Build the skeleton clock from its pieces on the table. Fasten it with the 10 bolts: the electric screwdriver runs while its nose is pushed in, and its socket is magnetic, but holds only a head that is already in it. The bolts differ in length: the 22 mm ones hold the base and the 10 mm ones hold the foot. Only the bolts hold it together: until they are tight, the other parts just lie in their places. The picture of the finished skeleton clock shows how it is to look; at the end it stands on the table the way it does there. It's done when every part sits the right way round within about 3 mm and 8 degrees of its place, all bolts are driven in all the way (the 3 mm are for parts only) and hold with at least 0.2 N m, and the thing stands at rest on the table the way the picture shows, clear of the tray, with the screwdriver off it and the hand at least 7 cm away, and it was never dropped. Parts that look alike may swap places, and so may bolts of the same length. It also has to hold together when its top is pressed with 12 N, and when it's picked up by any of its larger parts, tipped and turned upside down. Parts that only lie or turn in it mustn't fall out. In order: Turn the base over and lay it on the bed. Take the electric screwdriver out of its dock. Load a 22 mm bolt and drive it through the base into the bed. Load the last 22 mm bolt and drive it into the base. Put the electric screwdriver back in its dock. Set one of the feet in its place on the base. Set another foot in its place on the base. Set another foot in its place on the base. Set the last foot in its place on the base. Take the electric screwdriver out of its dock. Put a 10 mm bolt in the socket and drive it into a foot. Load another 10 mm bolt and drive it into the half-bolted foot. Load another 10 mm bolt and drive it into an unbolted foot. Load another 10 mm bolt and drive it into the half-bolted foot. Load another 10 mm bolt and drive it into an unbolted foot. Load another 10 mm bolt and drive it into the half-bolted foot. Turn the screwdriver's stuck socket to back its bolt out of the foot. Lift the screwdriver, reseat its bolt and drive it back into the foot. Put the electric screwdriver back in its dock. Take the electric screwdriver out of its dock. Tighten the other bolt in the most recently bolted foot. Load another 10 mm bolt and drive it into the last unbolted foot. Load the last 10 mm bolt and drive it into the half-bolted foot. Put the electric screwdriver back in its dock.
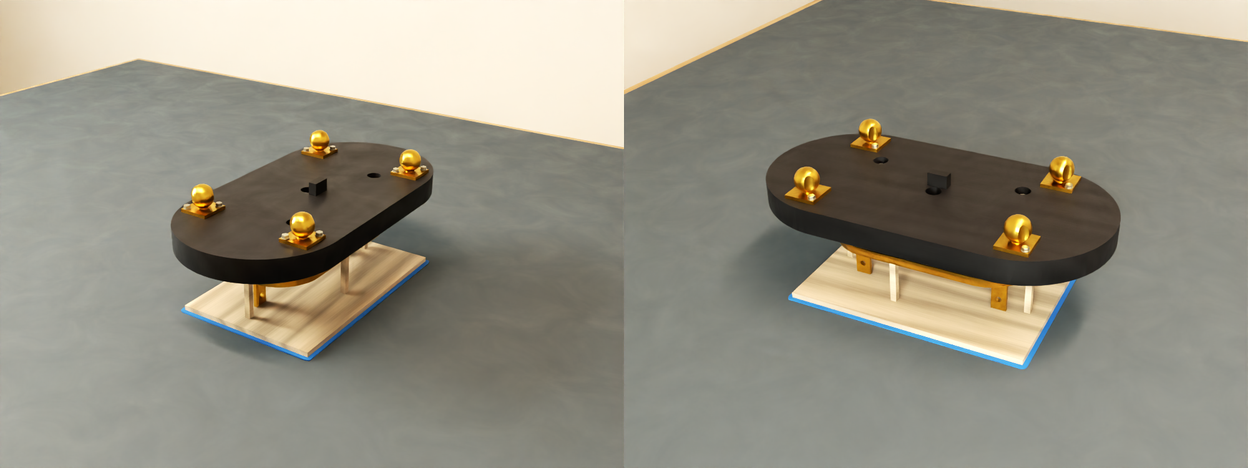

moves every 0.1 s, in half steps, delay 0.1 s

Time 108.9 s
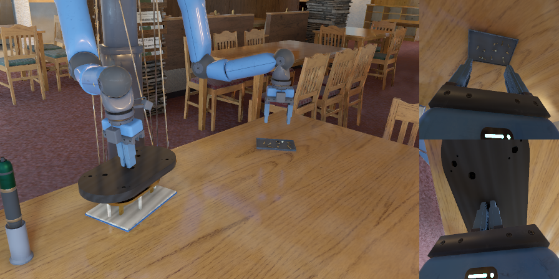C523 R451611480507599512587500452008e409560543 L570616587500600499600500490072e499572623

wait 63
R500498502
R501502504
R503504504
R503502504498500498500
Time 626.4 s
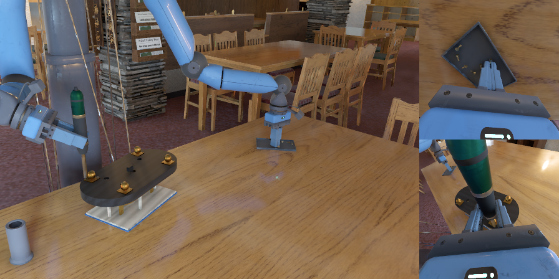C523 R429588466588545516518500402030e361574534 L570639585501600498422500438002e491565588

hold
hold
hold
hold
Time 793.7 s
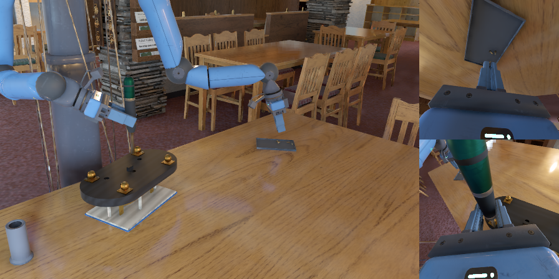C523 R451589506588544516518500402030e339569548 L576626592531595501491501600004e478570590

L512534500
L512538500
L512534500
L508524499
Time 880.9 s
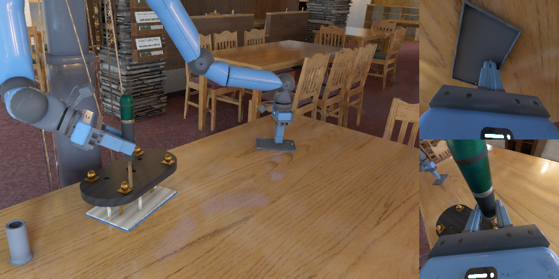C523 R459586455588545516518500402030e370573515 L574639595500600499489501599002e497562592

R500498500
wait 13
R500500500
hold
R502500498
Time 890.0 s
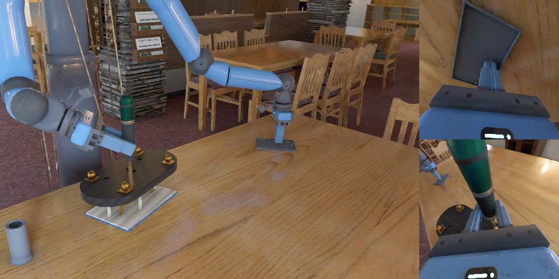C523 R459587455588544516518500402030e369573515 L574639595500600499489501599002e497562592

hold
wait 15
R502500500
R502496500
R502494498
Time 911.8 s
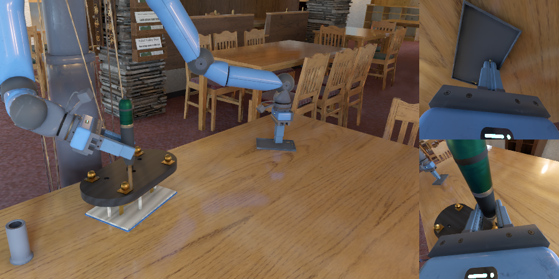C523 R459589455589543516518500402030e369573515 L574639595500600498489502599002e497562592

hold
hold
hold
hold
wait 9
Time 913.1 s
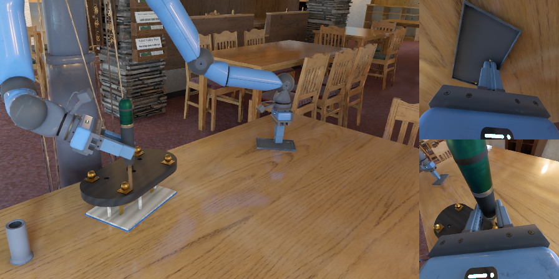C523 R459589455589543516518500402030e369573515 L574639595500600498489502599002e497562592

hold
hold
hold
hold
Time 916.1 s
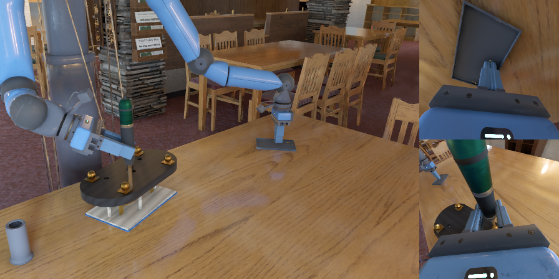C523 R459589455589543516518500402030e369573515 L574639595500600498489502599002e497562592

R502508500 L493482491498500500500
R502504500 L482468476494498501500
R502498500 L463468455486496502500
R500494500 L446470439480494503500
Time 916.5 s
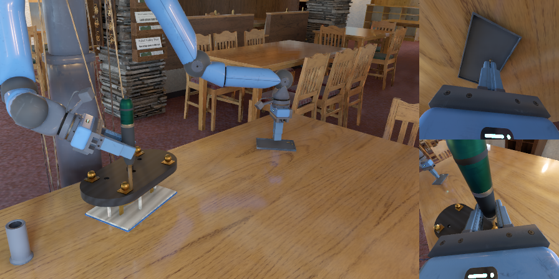C523 R459588455588544516517500402030e369573515 L571635591500600495488505599002e493564591

R500490500 L437472431478492503500
R500484500 L432474425477490506500
R498472500 L430474424473490508500
R499466504 L430472426473490510500
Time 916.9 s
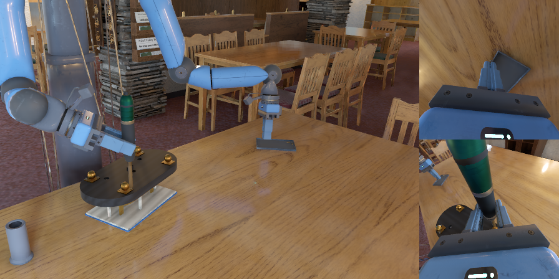C523 R459586454588544516518501402030e370573515 L558628576498598479481521596002e480570589

R500462510 L430470426474490514500
R499462520 L430470424472490516500
R499464533 L427472422472490518500
R498466543 L426474424473490520500
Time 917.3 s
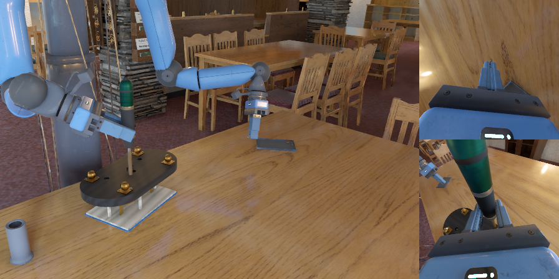C523 R459578458588544516517500401030e370573515 L542622559491591460472537589002e469572588

R499468549 L424478427475490522500
R500468551 L422480427476490526500
R497466547 L420478429476490530500
R495466543 L420474429478492530500
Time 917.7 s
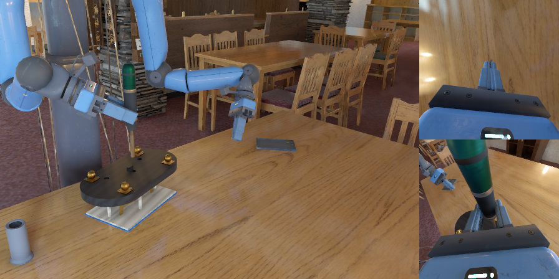C523 R459571468588544515517500401030e367574521 L526617543479580443458545579002e460574588

R496466543 L420474429479492532500
R498472541 L420478429481492533500
R501478534 L420480429483494535500
R502488524 L422482429485494535500
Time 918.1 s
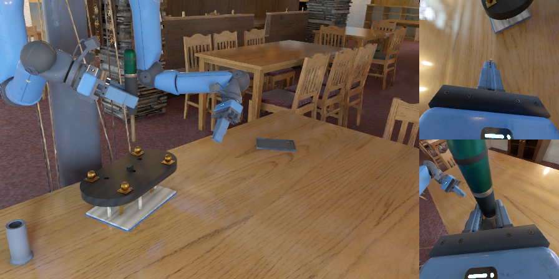C523 R458565477588544515517500401030e364574525 L508611528466564431443544569002e452574589

R500498514 L418484430485494537500
R499504506 L417482432487496536500
L421478431489498536500
L424476429492498538500
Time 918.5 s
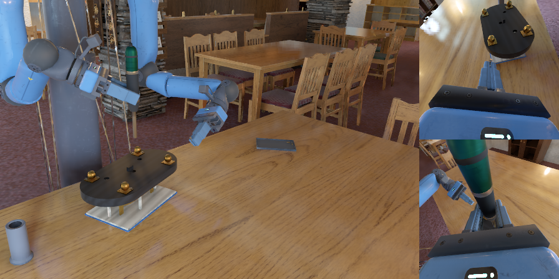C523 R458564480588544516517500402030e363574527 L491607512453546425431533564002e447574591

L424476429494498537500
L425476431495500535500
R500498500 L425478435495502535500
L428482438497502533500
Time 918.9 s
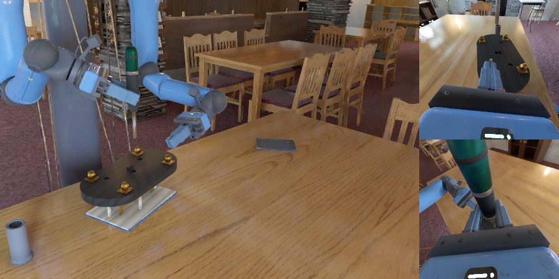C523 R458565480588544516517500402030e363574527 L474602497443529424424516563002e447574593

L434484441498500529500
L445484448497500523500
L457490456498500516500
L468496464
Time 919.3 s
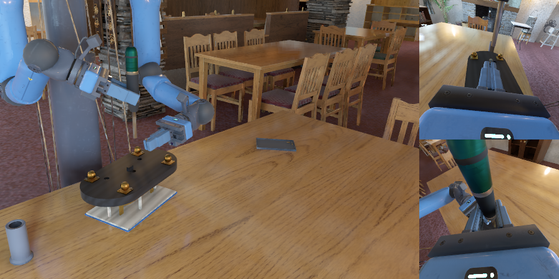C523 R458565480588544516517500402030e363574527 L461599485437516424423502564002e449574591

L475500469501500504500
L480498477
hold
L498500498
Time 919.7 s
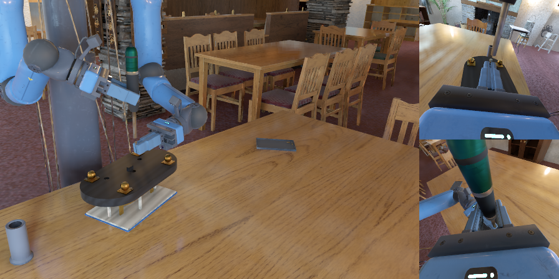C523 R458565480588544516517500402030e363574527 L456598479437514424423499564002e451574589

hold
hold
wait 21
R500502500
R500506498
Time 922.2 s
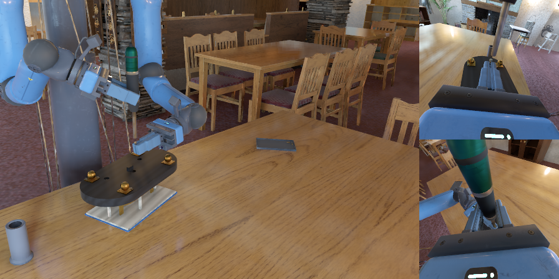C523 R458565480588544516517500402030e363574527 L456598479437515424423499564002e451574589

R500506498
R500504500
R500502500
R500502500
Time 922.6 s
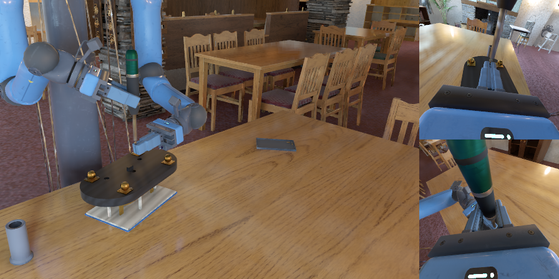C523 R459566479588544516517500402030e363574527 L456598479437515424423499564002e451574589

R502502500
R502502502
R500502500
R498504500
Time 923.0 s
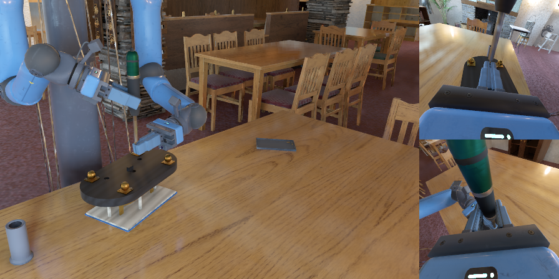C523 R459567479588544516517500402030e363574527 L456598479437515424423499564002e451574589

L500498500
hold
hold
hold
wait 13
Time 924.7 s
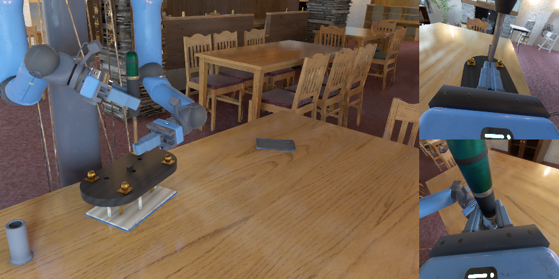C523 R459567479589544516517500402030e362574528 L456599479437515424423499564002e451574589

hold
hold
R500498500
R500494500
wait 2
R500498500
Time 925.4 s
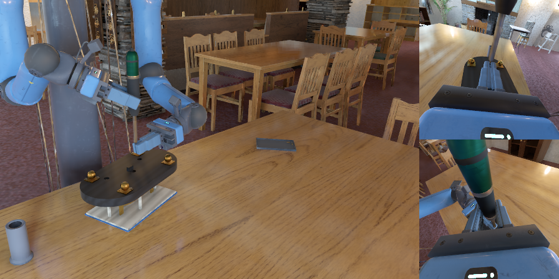C523 R459567479588544516517500402030e363574527 L456598479437514424423499564002e451574589

R498500500
hold
R500502500
hold
hold
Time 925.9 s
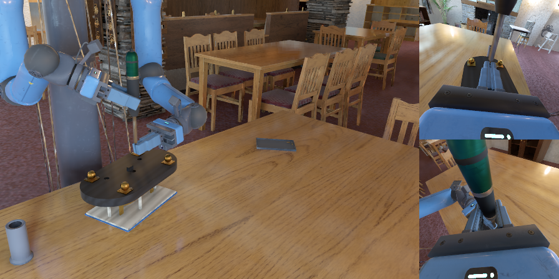C523 R459567479588544516517500402030e363574528 L456598479437515424423499564002e451574589

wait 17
R500500500
R498504500
R498506500
R498510500
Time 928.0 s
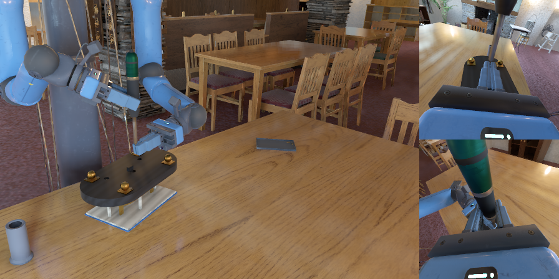C523 R459568479589544516517501402030e363574528 L456599479437515424423499564002e451574589

R500510502
R500510502
R500510500
R500508500
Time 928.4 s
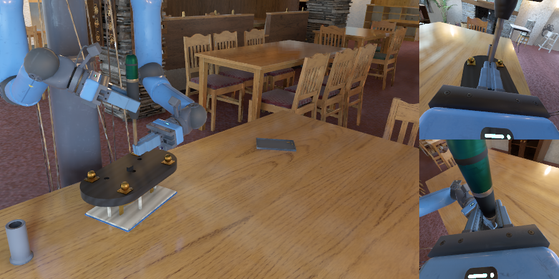C523 R459569479589544516517500402030e362574528 L456599479437516424423499564002e451574589

hold
hold
hold
hold
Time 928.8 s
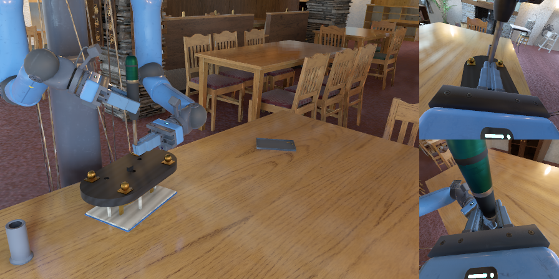C523 R459570479589544516517500402030e362574528 L456599479437515424423499564001e451574589

hold
R498498500
R498496500
hold
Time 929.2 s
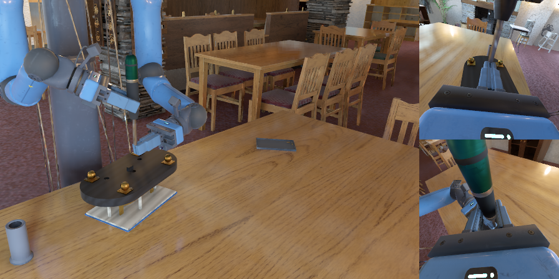C523 R458569479589544516517500402030e362574528 L456599479437515424423499564001e451574589

R500500502
hold
hold
hold
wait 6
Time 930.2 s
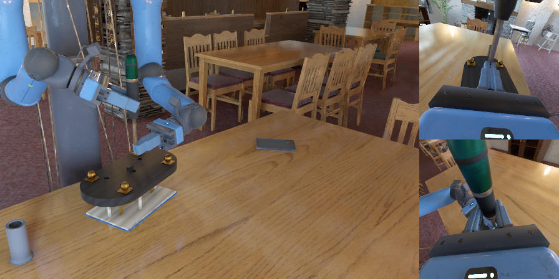C523 R458569479589544516517500402030e362574528 L456599479437515424423499564001e451574589

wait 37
L500498500498500500514
R498498502 L500498500498500500510
R498496502 L507498509
L520498523
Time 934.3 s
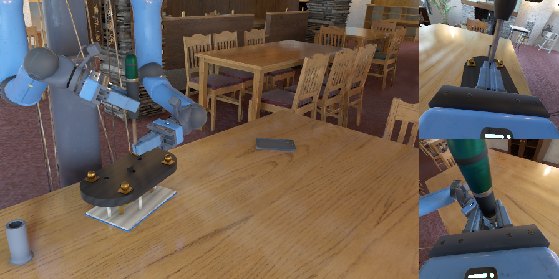C523 R458569479588544516517500402030e362574528 L456598479437514424423500564011e451574589

L529500534502500498500
L537502541505500495500
L550506547508498489500
L565512555513496480500
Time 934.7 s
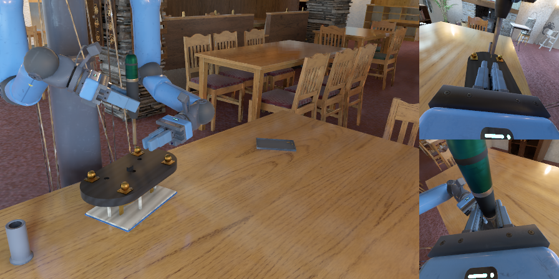C523 R458569479588544516517500402030e362574528 L464599487438518424423501564011e450574591

L574514561518494475503
L579514567520494475500
R497500490 L579514569520496475500
R492502471 L583516566520498475500
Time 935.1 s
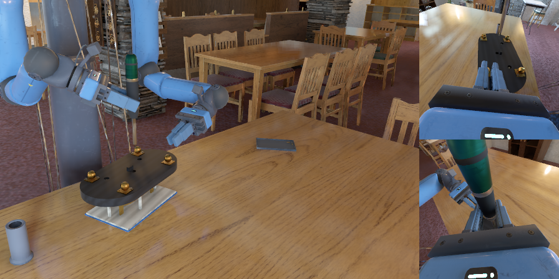C523 R458569479588544516517500402030e362574528 L480601500446538425421507561011e448574592

R489506455 L585518564522498474503
R486510446 L583516566522498474495
R485512442 L581516568522498474500
R485512442 L579514567524498474500
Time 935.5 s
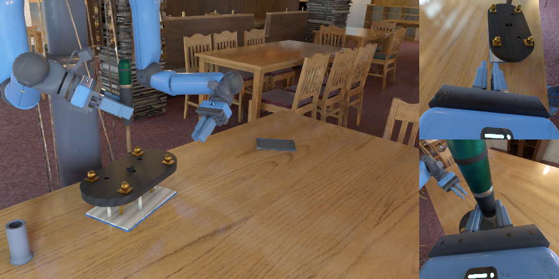C523 R456571469588544516518500402030e365574524 L498605515456559432422512561013e451574590

R487510443 L577514567525498476500
R488510445 L579518569525498476500
R489510453 L581522568525498476500
R492514461 L583520568527498478500
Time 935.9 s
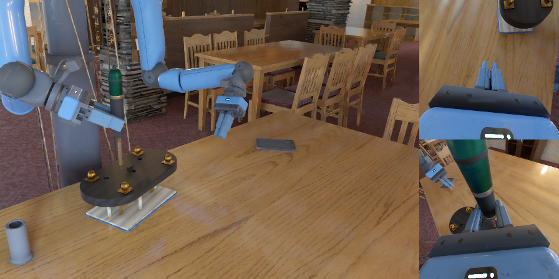C523 R453574456588544516518501402030e368573516 L515609530470576443423516562008e456574588

R493518471 L584520572527498478500
R495524483 L586520572527498478500
R499526492 L582518572527498480500
R501526496 L578518571527496480500
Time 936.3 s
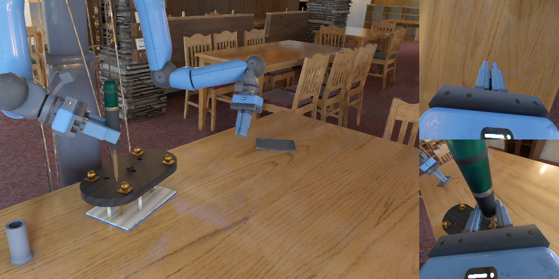C523 R452578451588544516518501402030e369573512 L533613545484590459424516563008e464573586

R500518498 L578516571529496479503
L578512571530496481503
R500500500 L580508573530496481503
L580508573530496481503
